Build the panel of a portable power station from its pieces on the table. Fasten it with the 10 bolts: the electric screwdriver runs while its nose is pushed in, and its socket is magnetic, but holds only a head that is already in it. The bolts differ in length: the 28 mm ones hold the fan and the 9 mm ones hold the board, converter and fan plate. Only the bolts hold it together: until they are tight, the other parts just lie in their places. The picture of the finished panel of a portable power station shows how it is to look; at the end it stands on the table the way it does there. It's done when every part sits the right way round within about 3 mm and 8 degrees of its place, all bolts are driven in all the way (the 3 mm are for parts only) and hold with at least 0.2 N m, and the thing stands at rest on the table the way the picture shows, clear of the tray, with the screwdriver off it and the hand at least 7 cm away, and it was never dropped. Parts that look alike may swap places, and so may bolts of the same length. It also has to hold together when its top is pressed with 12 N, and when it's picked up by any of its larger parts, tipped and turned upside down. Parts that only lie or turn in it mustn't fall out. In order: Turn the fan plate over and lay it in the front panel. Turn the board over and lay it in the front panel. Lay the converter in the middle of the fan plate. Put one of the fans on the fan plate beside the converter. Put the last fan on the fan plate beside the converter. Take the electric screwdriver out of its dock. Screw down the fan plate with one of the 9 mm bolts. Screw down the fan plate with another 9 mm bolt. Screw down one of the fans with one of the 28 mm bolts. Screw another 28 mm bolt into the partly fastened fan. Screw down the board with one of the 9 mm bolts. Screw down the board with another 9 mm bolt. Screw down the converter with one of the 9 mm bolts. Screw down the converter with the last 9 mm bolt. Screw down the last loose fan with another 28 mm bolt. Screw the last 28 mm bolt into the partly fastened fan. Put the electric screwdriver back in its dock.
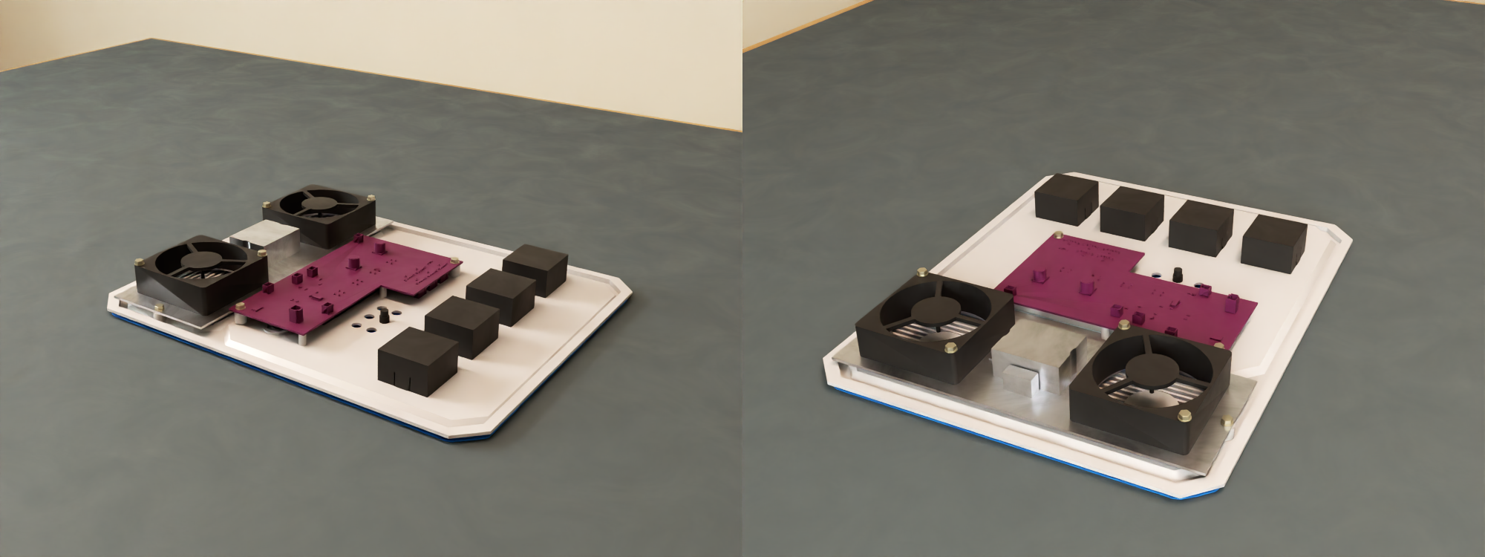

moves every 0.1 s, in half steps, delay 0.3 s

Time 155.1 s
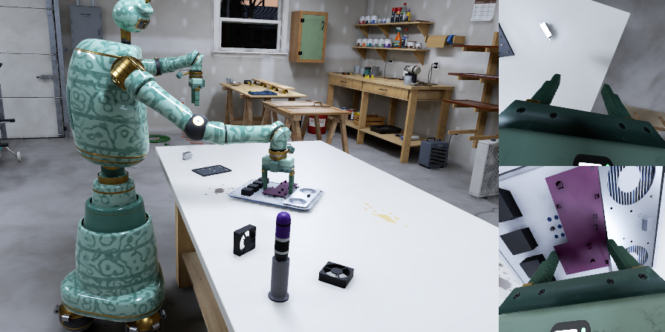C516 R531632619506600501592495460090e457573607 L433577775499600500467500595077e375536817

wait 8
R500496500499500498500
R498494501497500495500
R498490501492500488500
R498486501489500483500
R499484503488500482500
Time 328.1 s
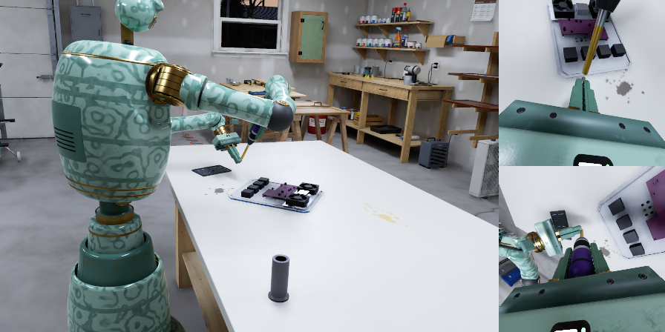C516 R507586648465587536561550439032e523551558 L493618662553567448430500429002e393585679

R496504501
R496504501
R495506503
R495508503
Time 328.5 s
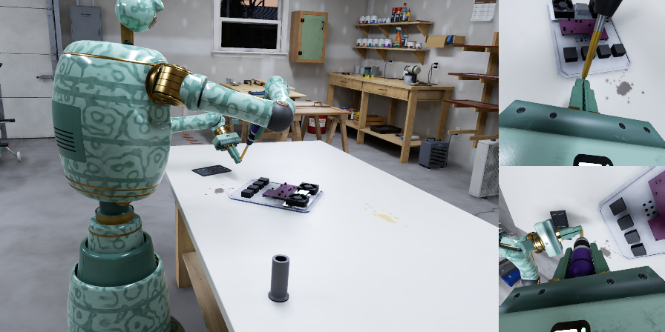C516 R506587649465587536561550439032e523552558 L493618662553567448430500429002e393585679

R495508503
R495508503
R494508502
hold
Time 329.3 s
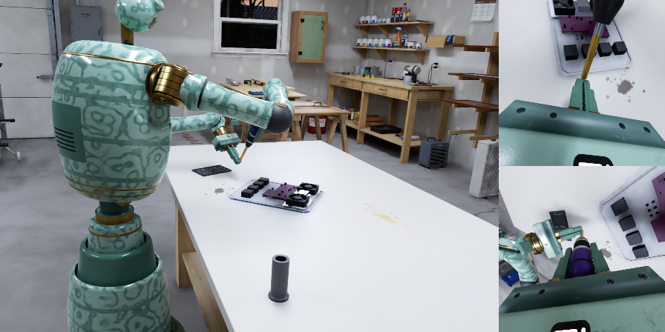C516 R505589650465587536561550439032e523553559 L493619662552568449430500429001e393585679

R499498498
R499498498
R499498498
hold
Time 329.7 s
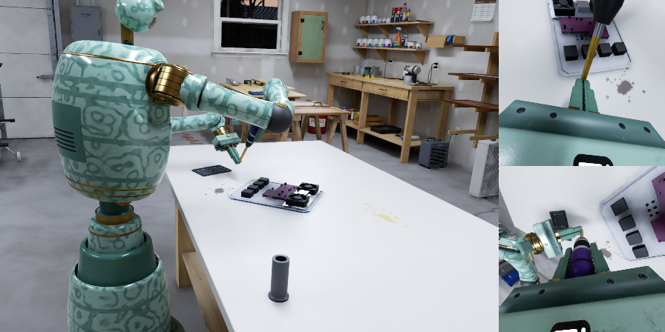C516 R505588649465586536561550439032e523553559 L493619662553568448430500429002e393585679

hold
hold
Re493522505
hold
hold
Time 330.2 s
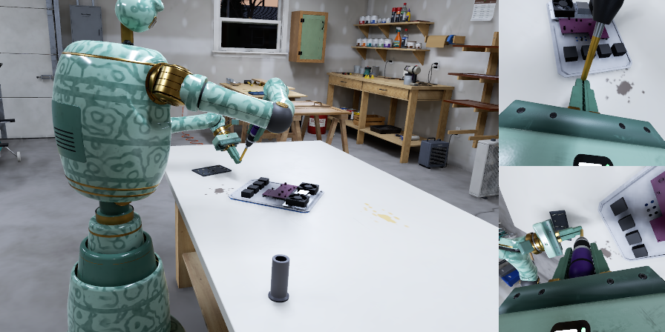C516 R505588649465587536561550439032e523553559 L493618662553567448430500429002e393585679

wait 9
R497502499
R497504502
R495508503
R495508503
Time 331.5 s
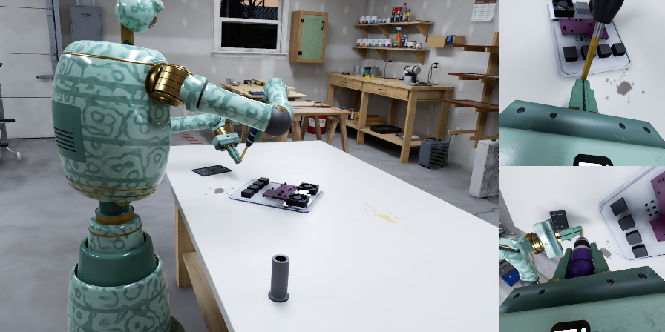C516 R506588649465586536561550439032e522555559 L493618662553567448430500429002e393585679

R494508502
hold
hold
R498502501
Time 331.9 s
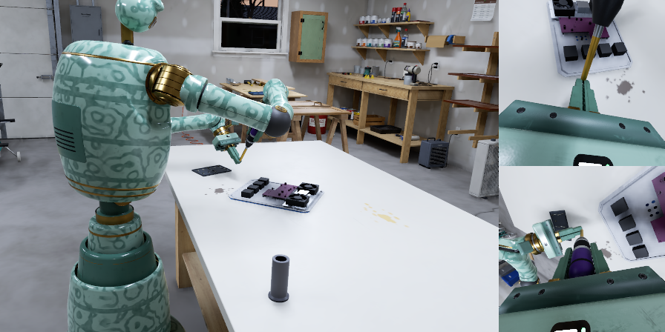C516 R505589650465586536561550439032e522556560 L493619662552568448430500429001e393585679

R498498501
R499496498
R499496498
hold
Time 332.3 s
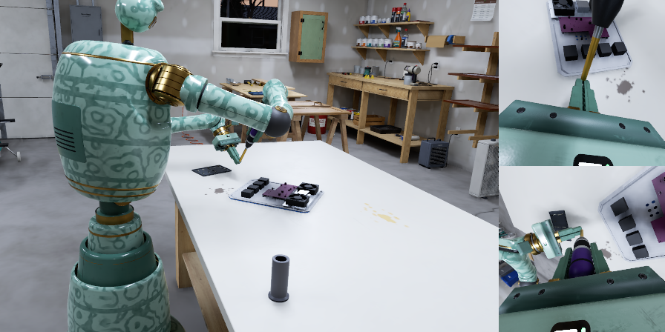C516 R505589650465587536562550439032e522556560 L493619662552568448430500429002e393585679

hold
hold
hold
hold
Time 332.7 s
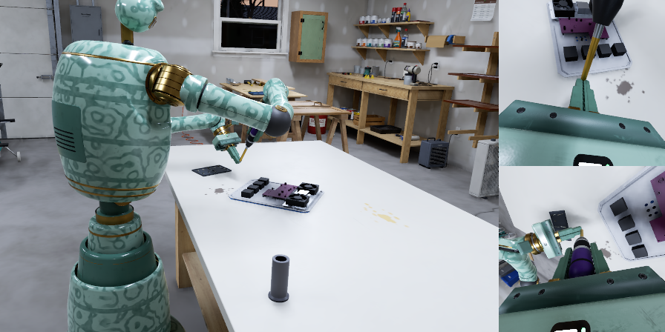C516 R505588649465587536561550439032e522555559 L493618662553567448430500429001e393585679

hold
hold
hold
hold
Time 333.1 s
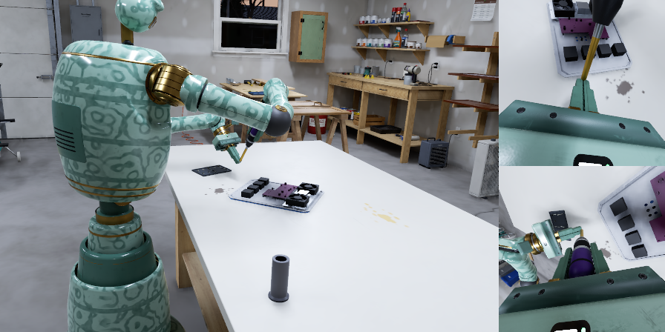C516 R506588649465587536561550439032e522555560 L493618662553567448430500429001e393585679

hold
hold
L501498497
hold
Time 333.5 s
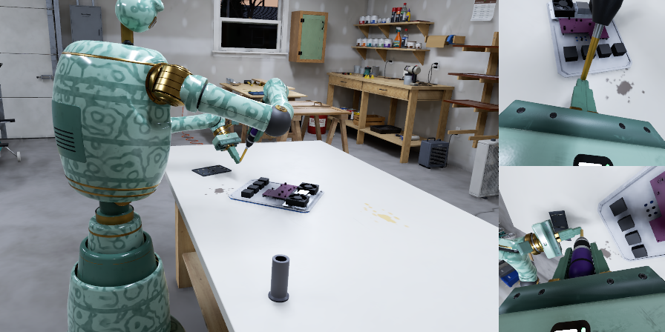C516 R506589649466587536561550439032e522555559 L493618662553567448430500429000e393585679

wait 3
L501498497500500500514
L501498497500500500513
hold
hold
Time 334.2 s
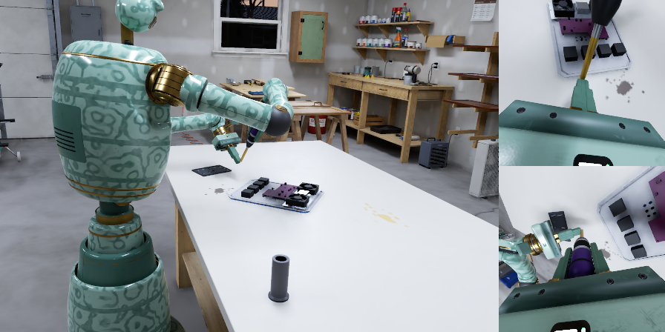C516 R506589649466587536562549438032e522555559 L493618662553567448430500429000e393585679

hold
hold
R499496498
hold
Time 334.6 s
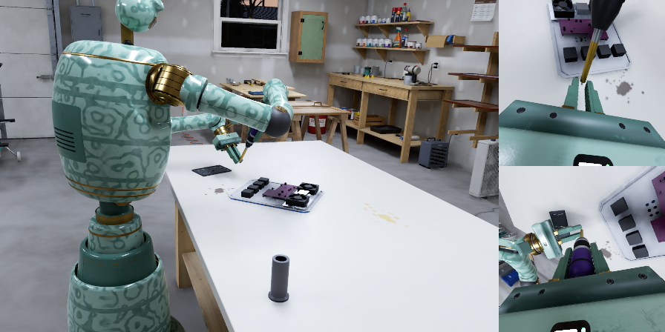C516 R505589649465586536561550439032e522556560 L493618662553567448430500429013e393585679

hold
hold
hold
hold
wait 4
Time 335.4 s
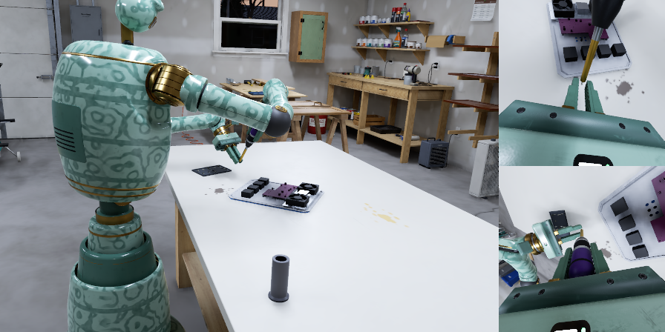C516 R505589649465587536561550439032e522556559 L493618662553567448430500429013e393585679

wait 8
R499496498
R501492497 L498496501
R504488495 L497492502
R510484493 L493488505
R522482493498500497500 L490486507
R539484490494500495500 L485484510500502500500
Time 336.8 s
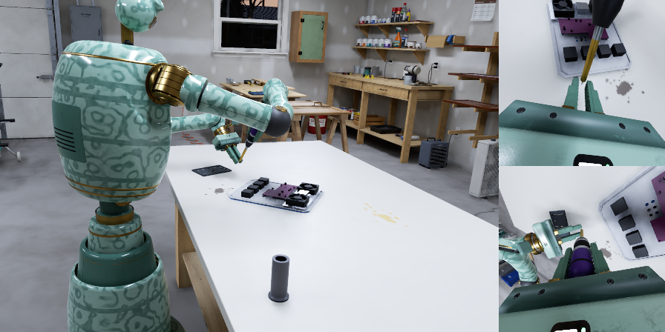C516 R505588649465587536561550439032e522555559 L493618662553567448430500429013e393585679

R560490488492498491500 L481486518504504502503
R579494487489498488500 L476490526509506506500
R587498489485498486500 L474498532515508511495
R589504485484498484500 L468504541519510516500
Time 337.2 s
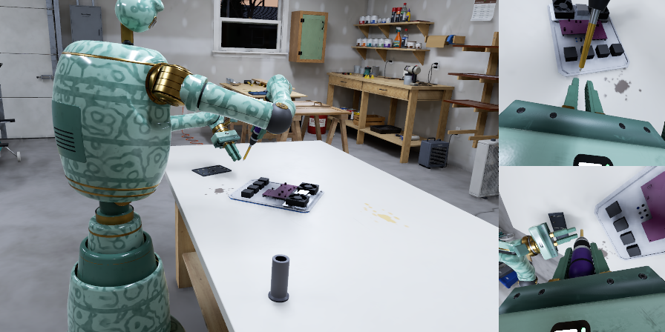C516 R510585648467588534562547438032e523553559 L491615664552567448430500429013e391584681

R589506485483500482500 L465510548522512519500
R589508485483500482500 L461516553526512521500
R591508484485500481500 L458520555529512524500
R592512486484500480500 L458522555529510524500
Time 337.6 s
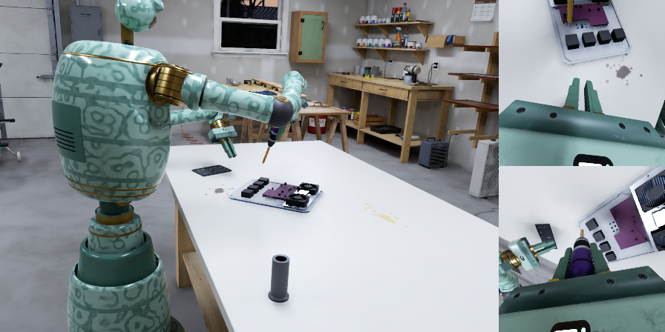C516 R529586645475594524567535435032e523548564 L485615671544576452426501433011e390580686

R592514486483500478500 L461524556530508523500
R585516486484500480500 L462526558530506523500
R571520487486502483500 L461528556527504522500
R550524492491502487500 L461530553526502521500
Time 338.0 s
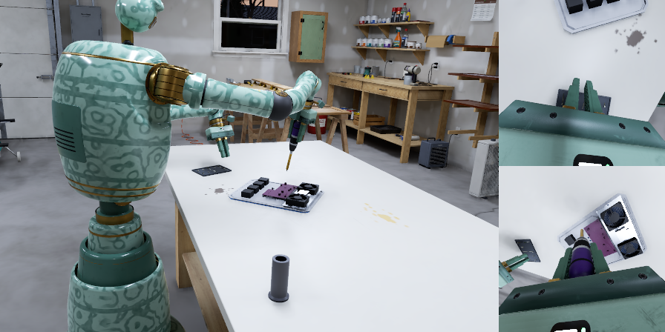C516 R548588642487598512571518431032e523545572 L477619682527590466420502440011e391574691

R529526497494500492500 L464532546525500519500
R512526499 L471526539523500516500
R500524500501500497500 L480518528517500510500
R498516501 L487512516510500508500
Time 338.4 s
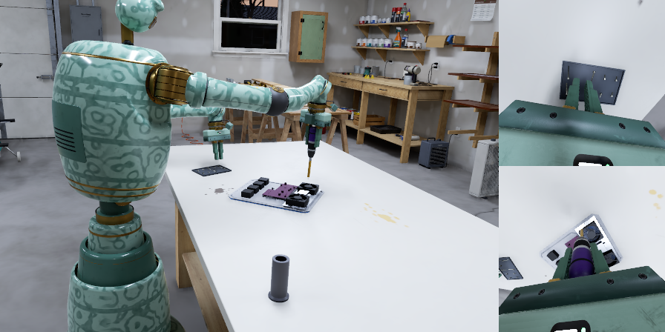C516 R564593639498600502571502430032e520544582 L469626695511598486418501443011e391571693

R498508501 L491508508506500505500
R498500501
hold
hold
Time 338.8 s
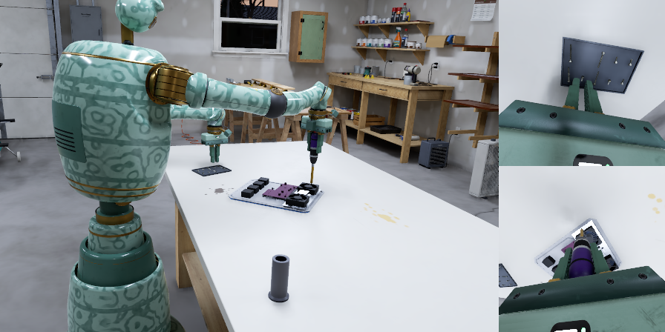C516 R565598639501600501571500430032e519546583 L464630701502600498418500443011e392570693

hold
hold
hold
hold
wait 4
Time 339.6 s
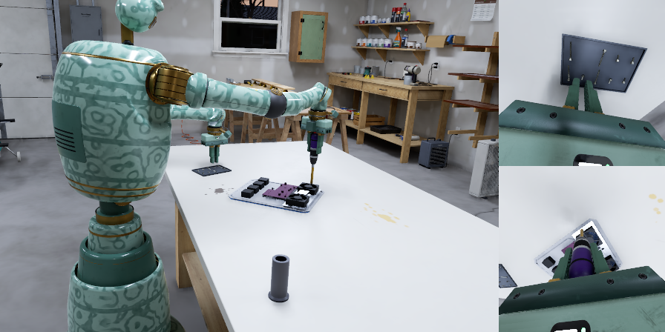C516 R565599640500600501571500430032e519546583 L464631702501600499418500443011e392570693

hold
hold
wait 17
R499498498 L497500499
R499500498 L497506499500498500500
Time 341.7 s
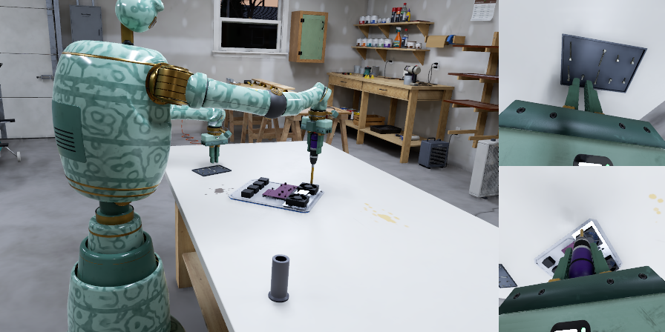C516 R565599640500600501571500430032e519546583 L464631702501600499418500443011e392570693

R499502498 L498514501
R498504501 L498520501
R498506501 L497520502502500499500
R499506498 L496516501
R499504498 L497512499
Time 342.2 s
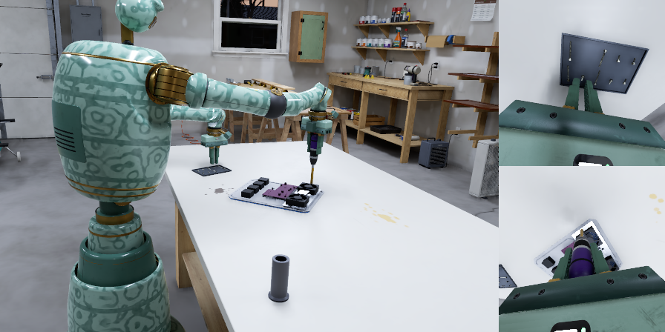C516 R565599639500600501571500430032e519546583 L464633702501600499418500442011e392571692

R499502498 L499508498
L500504500
hold
hold
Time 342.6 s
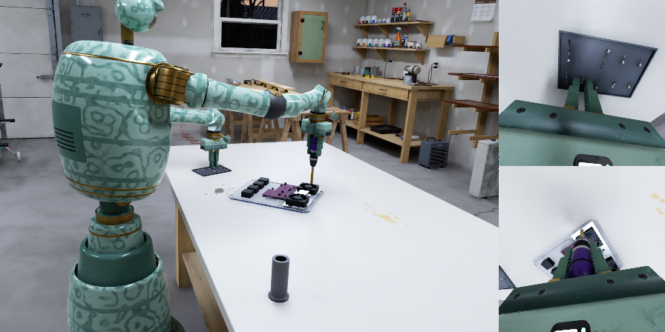C516 R565601640501600501571500430032e519547584 L463636702501600500418501442011e392573691

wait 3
R497502499
R498506501
R500508500 L499500498
R500508500
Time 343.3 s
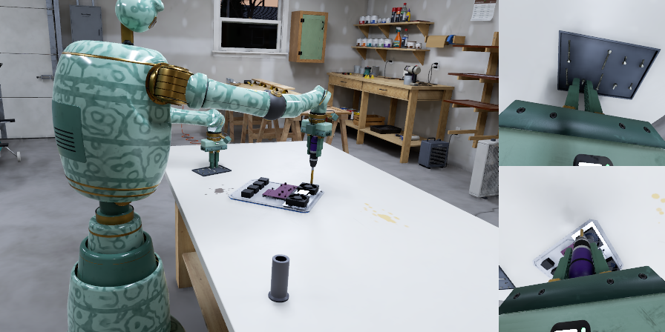C516 R565601640500600501571500430032e519547584 L464637702501600500418501442011e392573691

R500508500
R500506500500500500500
R500506500
R499508498
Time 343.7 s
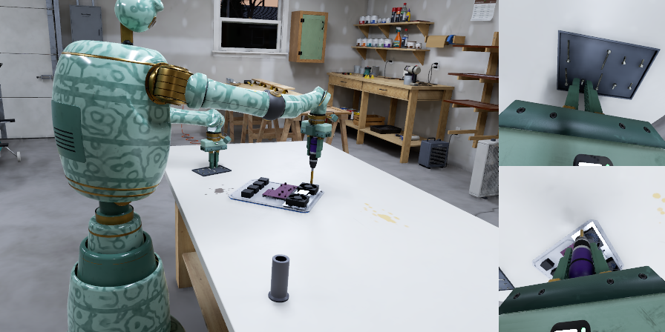C516 R565603640501600501571500430032e519548584 L463637702501600500418501442011e392573691

hold
hold
hold
hold
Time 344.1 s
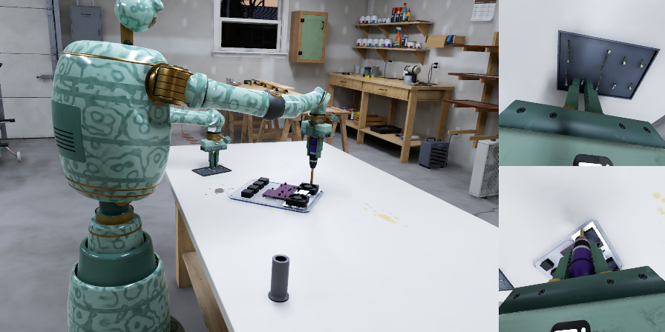C516 R565603640501600500571500430032e518548585 L463637702501600500418501442011e392573691

R500508500
hold
hold
hold
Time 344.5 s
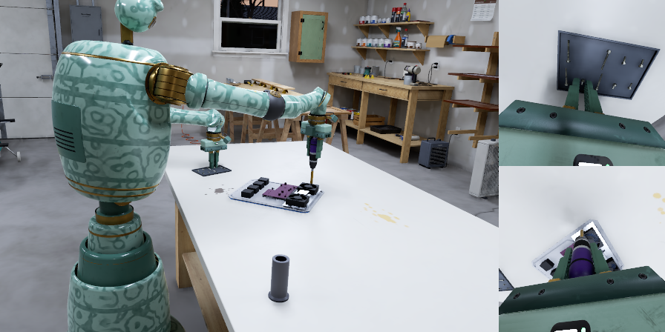C516 R565603640501600501571500430032e519548584 L463637702501600500418501442011e392573691

R499508498
hold
hold
R500508500
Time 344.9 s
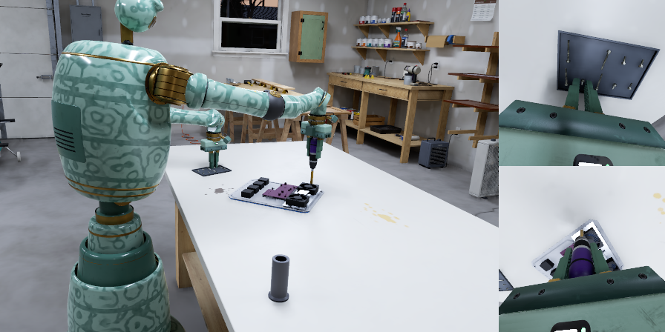C516 R565603640501600500571500430032e518548585 L463637702501600500418501442011e392573691

hold
hold
hold
R499508498
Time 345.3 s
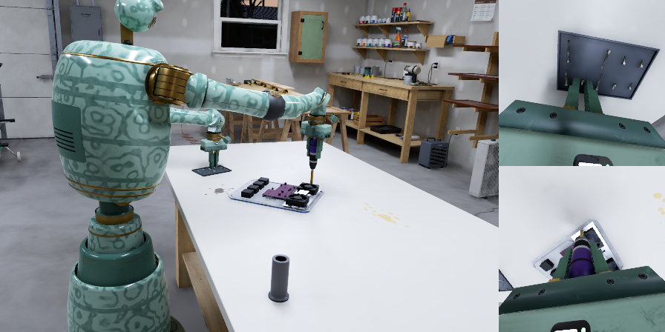C516 R565603640501600501571500430032e518548584 L463637702501600500418501442011e392573691

hold
hold
R500508500
hold
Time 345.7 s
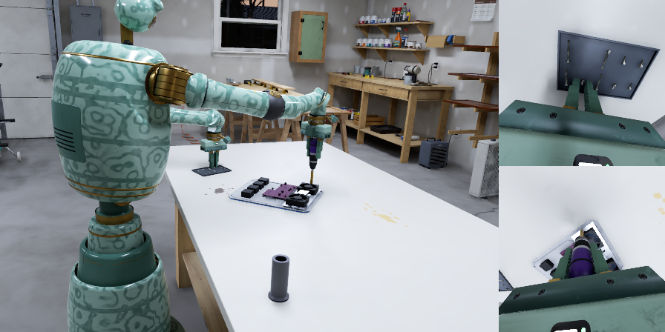C516 R565603640501600500571500430032e518548585 L463637702501600500418501442011e392573691

R500508500
hold
hold
hold
